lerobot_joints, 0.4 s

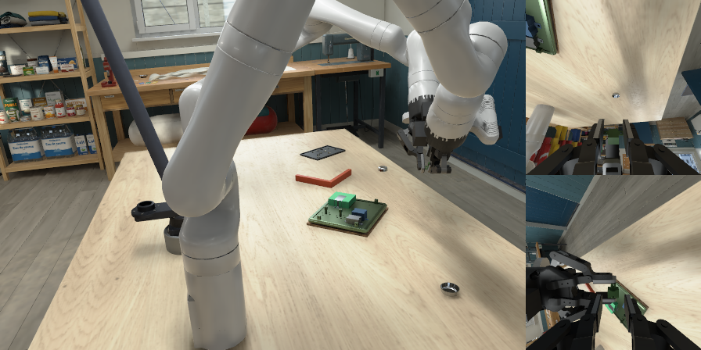R joints -23 29 -23 111 -54 42 25, 529 -168 970, 24 67 -70, -24 -66 -71, 30. L joints 5 60 -45 63 -8 58 -94, 550 -118 945, -24 -66 -71, 94 -34 0, 26. Camera 71 -945 1265, 12 93 -34, 99 -16 -7
{"right_j1.pos": -22.9, "right_j2.pos": 28.9, "right_j3.pos": -22.6, "right_j4.pos": 111.0, "right_j5.pos": -53.6, "right_j6.pos": 41.8, "right_j7.pos": 25.3, "right_grip.pos": 36, "left_j1.pos": 4.7, "left_j2.pos": 60.1, "left_j3.pos": -45.0, "left_j4.pos": 63.2, "left_j5.pos": -7.9, "left_j6.pos": 58.3, "left_j7.pos": -94.5, "left_grip.pos": 31}

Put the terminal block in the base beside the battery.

{"right_j1.pos": -22.1, "right_j2.pos": 30.0, "right_j3.pos": -23.0, "right_j4.pos": 111.0, "right_j5.pos": -54.4, "right_j6.pos": 40.2, "right_j7.pos": 25.9, "right_grip.pos": 36, "left_j1.pos": 4.7, "left_j2.pos": 60.0, "left_j3.pos": -45.0, "left_j4.pos": 63.2, "left_j5.pos": -7.9, "left_j6.pos": 58.2, "left_j7.pos": -94.5, "left_grip.pos": 21}
